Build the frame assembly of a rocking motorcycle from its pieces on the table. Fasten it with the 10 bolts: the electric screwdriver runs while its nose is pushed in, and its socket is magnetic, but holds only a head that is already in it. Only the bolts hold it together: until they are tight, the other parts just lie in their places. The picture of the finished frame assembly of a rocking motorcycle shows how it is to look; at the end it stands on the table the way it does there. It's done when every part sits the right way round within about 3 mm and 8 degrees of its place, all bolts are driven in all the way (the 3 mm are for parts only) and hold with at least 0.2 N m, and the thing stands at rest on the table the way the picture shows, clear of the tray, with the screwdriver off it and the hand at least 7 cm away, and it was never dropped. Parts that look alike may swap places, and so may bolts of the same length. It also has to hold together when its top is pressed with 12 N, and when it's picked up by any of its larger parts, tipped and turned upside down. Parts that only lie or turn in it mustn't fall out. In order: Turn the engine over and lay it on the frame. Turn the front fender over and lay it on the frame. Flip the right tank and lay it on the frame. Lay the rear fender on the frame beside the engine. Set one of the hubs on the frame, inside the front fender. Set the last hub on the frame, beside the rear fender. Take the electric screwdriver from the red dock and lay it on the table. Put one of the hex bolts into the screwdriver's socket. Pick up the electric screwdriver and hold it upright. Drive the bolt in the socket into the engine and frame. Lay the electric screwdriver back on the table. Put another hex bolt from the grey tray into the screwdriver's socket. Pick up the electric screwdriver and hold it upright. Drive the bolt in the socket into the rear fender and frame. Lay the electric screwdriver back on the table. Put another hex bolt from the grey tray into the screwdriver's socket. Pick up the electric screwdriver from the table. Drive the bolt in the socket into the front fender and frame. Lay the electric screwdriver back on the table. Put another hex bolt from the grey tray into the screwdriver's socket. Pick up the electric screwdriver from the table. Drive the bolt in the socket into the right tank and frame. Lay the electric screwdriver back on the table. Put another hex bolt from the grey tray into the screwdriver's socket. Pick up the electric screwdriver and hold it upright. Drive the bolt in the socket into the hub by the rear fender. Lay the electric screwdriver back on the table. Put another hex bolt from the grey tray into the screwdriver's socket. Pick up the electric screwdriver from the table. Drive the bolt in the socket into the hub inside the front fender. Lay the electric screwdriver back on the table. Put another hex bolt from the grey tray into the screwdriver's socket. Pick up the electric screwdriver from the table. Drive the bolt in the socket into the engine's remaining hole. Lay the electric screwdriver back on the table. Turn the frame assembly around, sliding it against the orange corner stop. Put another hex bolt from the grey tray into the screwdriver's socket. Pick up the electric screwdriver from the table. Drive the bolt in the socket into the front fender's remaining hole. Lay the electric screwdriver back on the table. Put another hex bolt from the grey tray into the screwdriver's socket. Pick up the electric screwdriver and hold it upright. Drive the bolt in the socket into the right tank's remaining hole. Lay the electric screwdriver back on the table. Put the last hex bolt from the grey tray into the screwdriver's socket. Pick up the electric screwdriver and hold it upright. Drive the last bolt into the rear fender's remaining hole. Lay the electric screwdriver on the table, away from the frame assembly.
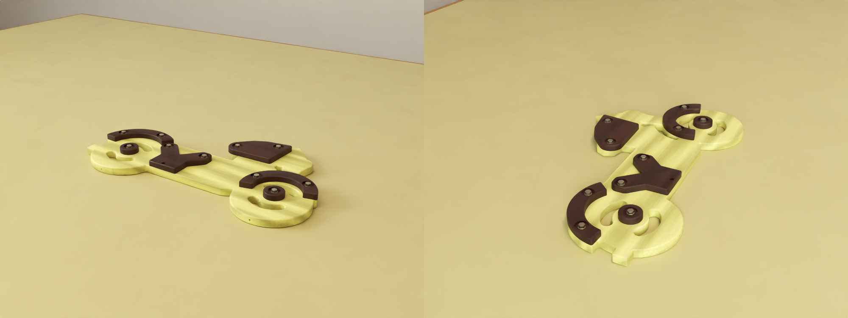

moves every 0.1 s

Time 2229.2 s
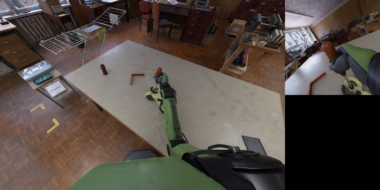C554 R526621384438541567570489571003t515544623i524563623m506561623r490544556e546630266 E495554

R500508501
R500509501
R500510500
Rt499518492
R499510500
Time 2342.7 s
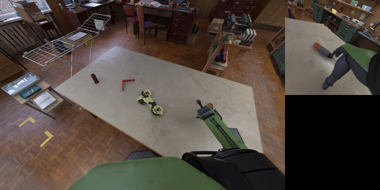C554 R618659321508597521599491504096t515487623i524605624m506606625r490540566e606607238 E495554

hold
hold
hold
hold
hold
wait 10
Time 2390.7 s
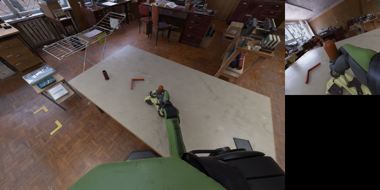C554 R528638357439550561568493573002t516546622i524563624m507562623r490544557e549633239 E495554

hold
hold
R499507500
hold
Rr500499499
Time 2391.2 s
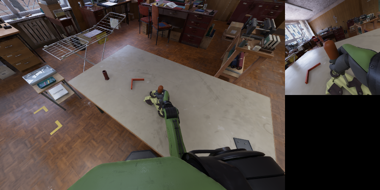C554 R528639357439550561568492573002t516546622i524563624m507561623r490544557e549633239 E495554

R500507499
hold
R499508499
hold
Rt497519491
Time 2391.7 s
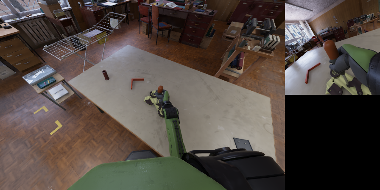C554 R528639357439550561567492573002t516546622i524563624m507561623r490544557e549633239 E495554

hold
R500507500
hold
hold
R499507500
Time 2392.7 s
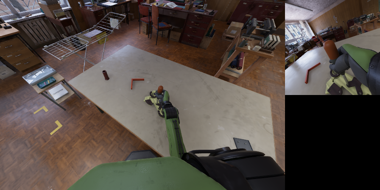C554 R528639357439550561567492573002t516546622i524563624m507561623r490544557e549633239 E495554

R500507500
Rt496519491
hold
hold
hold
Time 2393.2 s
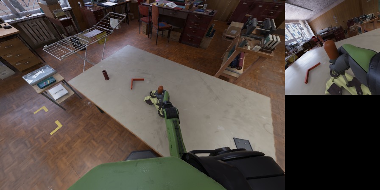C554 R529639357439550561568492573002t516546622i524563624m507561623r490544557e549633239 E495554

hold
R499507499
hold
hold
R499507500
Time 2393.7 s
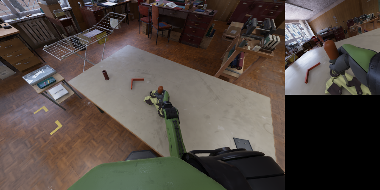C554 R529640357439550561568492573002t516546622i524563624m507561623r490544557e549633239 E495554

R499508500
hold
hold
hold
R500508500
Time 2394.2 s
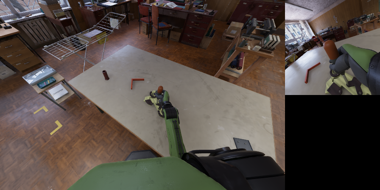C554 R528640357439550561567492573002t516546622i524563624m507561623r490544557e549633239 E495554

hold
R500508500m499491495
hold
hold
R501508500
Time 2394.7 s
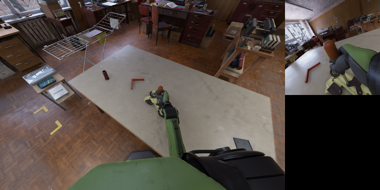C554 R528640357439551561567492574002t515546622i524564624m507561623r490544557e549633239 E495554

hold
hold
R501509500
R500509500
hold
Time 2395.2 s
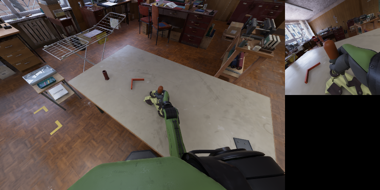C554 R528640357439550561567492573002t516546622i524564624m507562623r490544556e549633239 E495554

hold
hold
hold
hold
hold
hold
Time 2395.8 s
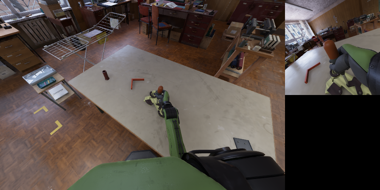C554 R529640357439550561567492573002t516546622i524564624m507562623r490544556e549633239 E495554

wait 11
Ri499494498
hold
Ri499494499
Ri499495499
hold
hold
hold
hold
hold
Rt496519491
hold
hold
hold
hold
hold
hold
hold
hold
hold
R499507500
R499504500498500500500
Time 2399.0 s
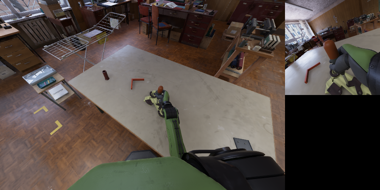C554 R529640357439551561567492573002t516546622i523563623m507562623r490544556e549633239 E495554

R499503502496500500500
R500503504495501501500
R500504506494501501500
R500504507494501501500
R500505508493501501500
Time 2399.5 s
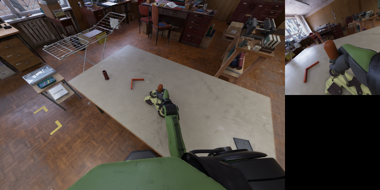C554 R528639359439554558568498573002t515546622i523563623m507562623r490544557e549633243 E495554

R501505508493501501500t496519491
R501505508493501501500
R501505508493501501500i500496500
R501505508492501501500
R501505508492501500500i499495499
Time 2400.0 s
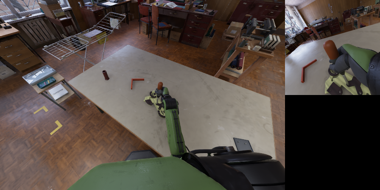C554 R529640364440560553570507571002t515546622i524564624m507562623r490544557e548633251 E495554

R501506508493501500500
R501506508493502501500
R501506508493502501500
R501506508493501500500
R501506508493501500500
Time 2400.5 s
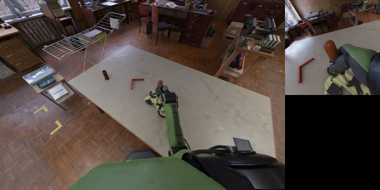C554 R529641368441566546571516568002t516546622i523563624m507562623r490544556e547631259 E495554

R501506507492502500500
R501507507493502500500
R501506506493501500500
R501506505494501500500
R501505504494501500500t495519491
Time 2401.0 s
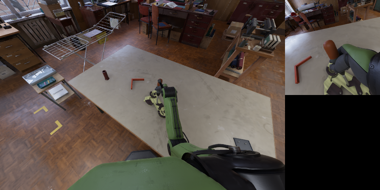C554 R530642372442571540573523564002t516546622i523563624m507562623r490544556e547629267 E495554

R501502503496501500500
R501495502
R501489503
R501484506
R501485506
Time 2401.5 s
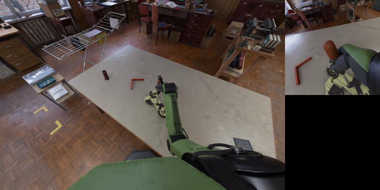C554 R530638374442572538573525563002t514545622i523563624m507562623r490544557e546628271 E495554

Rt497519491
hold
Rt497520490
hold
hold
Rt497519491
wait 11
Rt498519491m499490495
hold
hold
hold
Rt498520490
hold
Rt498519491
Rm499490494
hold
hold
hold
hold
hold
hold
hold
Ri500495499
hold
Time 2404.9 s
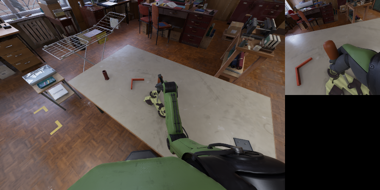C554 R530637374442572538573525563002t515546622i523563624m507562623r490544557e546627272 E495554

hold
hold
Rt499519491i499496499
hold
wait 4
Rm498489494
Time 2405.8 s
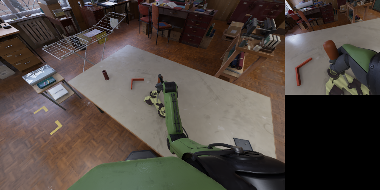C554 R530637374442572538573525563002t515546622i524563624m507562623r490544557e546627272 E495554

hold
hold
hold
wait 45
R501493499
R501483499
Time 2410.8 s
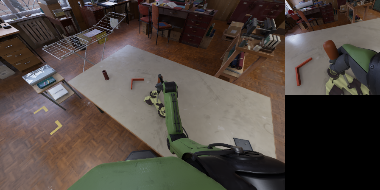C554 R530637374442572538573525563002t515546622i523563624m506562623r490544557e546627272 E495554

R500475500503500500500
R500474501507500500500
R500481501508500500500
R500490500
hold
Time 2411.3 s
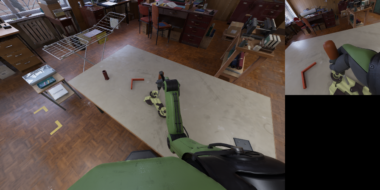C554 R530627375442568544573520565002t515546622i523563624m506562623r490544557e547627273 E495554

hold
hold
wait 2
R501500499
R501506499e501507499
R500514499e500515500
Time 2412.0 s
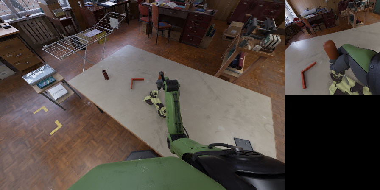C554 R530627374442568544573520565002t515546622i523563624m506562623r490544557e547626273 E495554

R500519500e500521500
R500518500e500521501
R501513500
hold
R500500499
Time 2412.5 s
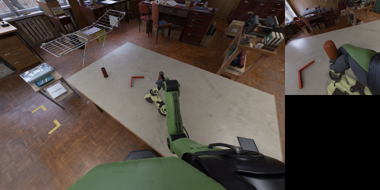C554 R530628375442568544573520565002t515546622i523563624m506562623r490544557e547627272 E495554

hold
hold
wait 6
R506496500500500498500
R515491501500502496500
R527488501500503494500
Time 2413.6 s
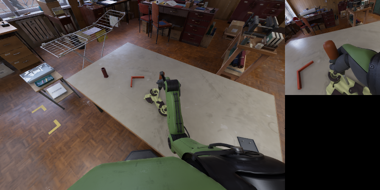C554 R533627375444569545574519565002t515546622i523563624m506562623r490544557e549627273 E495554

R538488501499504492500
R545492499496505490500
R550498497493506489500
R551505494491507489500
R550507492490508490500
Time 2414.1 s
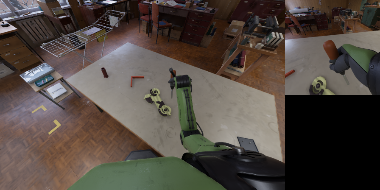C554 R556626374461581543582510556002t515546622i523563624m506562623r490544557e564623276 E495554

R549508490488509491500
R548509489487509492500
R546511487486510493500
R545511486486510494500
R543511486486510495500
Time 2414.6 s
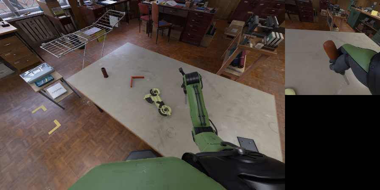C554 R580632368478594528592510539002t515546622i523563624m506562623r490544557e577617279 E495554

R541512485486510496500
R539513483485511496500
R538513482486511497500
R538512481486512497500
R538512480486512498500
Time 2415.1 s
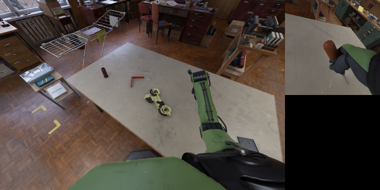C554 R600640360486599506598512517002t515546622i523563624m506562623r490544557e584612281 E495554

R539511479486513498500
R541511477487513498500
R541511475488513498500
R542510472488513498500
R542508471489513498500
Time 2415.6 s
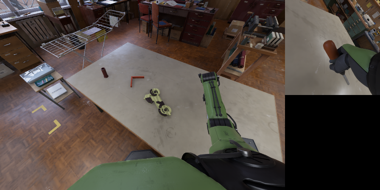C554 R621646348488598486599511491002t515546622i523563624m506562623r490544557e591606284 E495554

R542508469490512497500
R541508468491511497500
R540508467491511497500
R538508467492510497500
R536510466494509496500
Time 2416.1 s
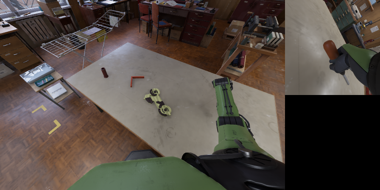C554 R643652332487595473595504469002t515546622i523563624m506562623r490544557e598600283 E495554

R531514468495507496500
R525519472497504497500
R516521481
R507519491
R501513498501499500500i499495499
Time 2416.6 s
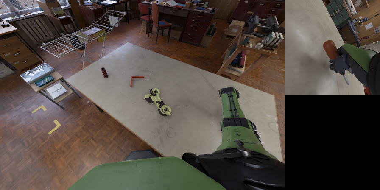C554 R654662320488594469593499463002t515546622i523563624m506562623r490544557e600599281 E495554

R499505500
hold
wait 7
R500499500t499517492m499490494
Rt499508497i500498500m500495498
Rt500499500i500501500m500501500r500500501
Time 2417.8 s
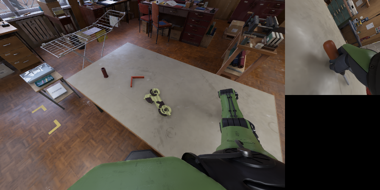C554 R655664320488595470593500464003t516545622i523564624m506562623r490544556e600599281 E495554

Rt500498500i500502500m500502500r500500501
Ri500502500m500502500
hold
Rr500500499
Rt499498500i500503500m499501499
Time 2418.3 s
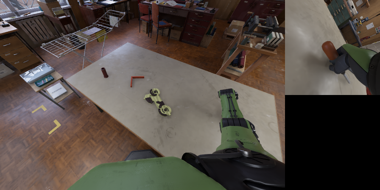C554 R655664320488595470593500464008t516543623i523566624m507566624r490544557e600599281 E495554

hold
Rt499498500i500502500
Ri500499500m500499498
Rt499489500i500502501m500503499r500500503
Rt499485500i500504501m500504500r500497507
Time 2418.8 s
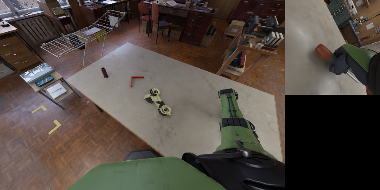C554 R655664320488595470593500464018t515537623i524569624m506569624r490544557e600599281 E495554

Rt500484500i500505501m500504501r500499506
R500499500t500486500i500504501m500505501r500499505
Rt500490499i500501500r500499504
Rt500496501i500502500m500504501r500498503
Rt500495501i500506500m500507500
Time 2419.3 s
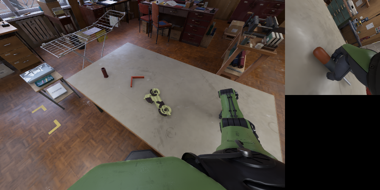C554 R655663320489595470593500464045t514516623i524574625m506576625r490541566e600599281 E495554

Rt501497501m500504500
hold
hold
R500495500
R499489500499501499500
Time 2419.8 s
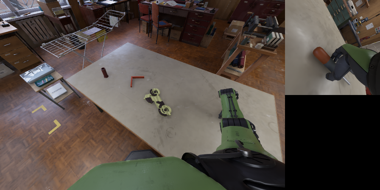C554 R655662320489595470593499464052t515513624i524580626m506581625r490540566e600599281 E495554

R499480500498501499500
R499475500497502500500
R500474501498503500500
R500477501498503500500
R500484500
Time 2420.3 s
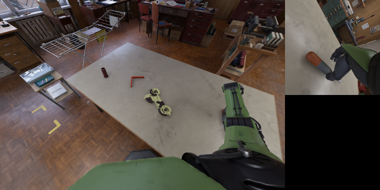C554 R655650320488594467592497460053t515513624i524580626m506581625r490540566e603596281 E495554

R500493499499501501500
hold
hold
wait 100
Ri500501500
Rt500496501i499506501m499492497
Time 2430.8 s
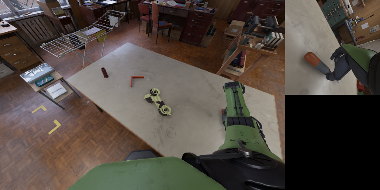C554 R655650320487593466591498459053t515513624i524581626m506580625r490540566e603596281 E495554

Rt500487501i496515501m499477485
Rt500481500i495518500m499468466
Rt500481498i494516498m501473456
Rt500487498i495511497m501487471
hold
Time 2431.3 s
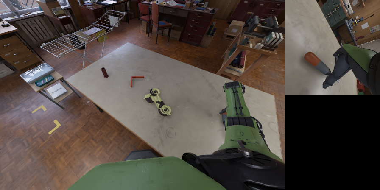C554 R655650320487593466591498459070t515489623i516604624m506544579r490540566e603596281 E495554

Rm500499494
Rm500500495
hold
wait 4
B500500499
R502500498500501500500 B500500491
